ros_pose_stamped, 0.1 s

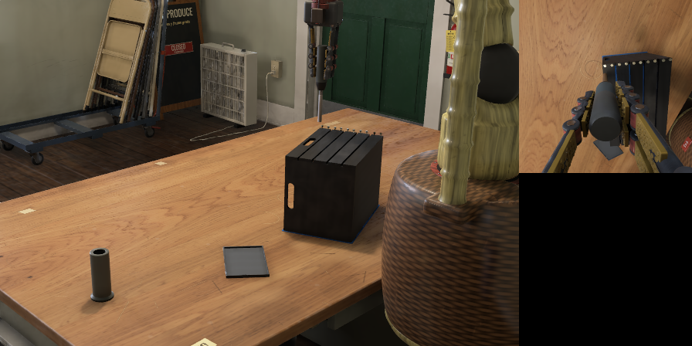R 626 -205 366, -1 1 -100, -94 -34 1, 30. Base. Camera -643 1264 778, 67 -66 -34, -70 -72 1
pose: {position: {x: 0.6262, y: -0.2054, z: 0.3658}, orientation: {x: 0.820, y: -0.573, z: -0.006, w: 0.001}}
gripper: {position: 0.0301}
base: {forward: 0.0000, left: 0.0000, turn_left: 0.000}

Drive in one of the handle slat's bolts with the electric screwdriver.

pose: {position: {x: 0.6279, y: -0.2103, z: 0.3597}, orientation: {x: 0.820, y: -0.572, z: 0.000, w: 0.002}}
gripper: {position: 0.0152}
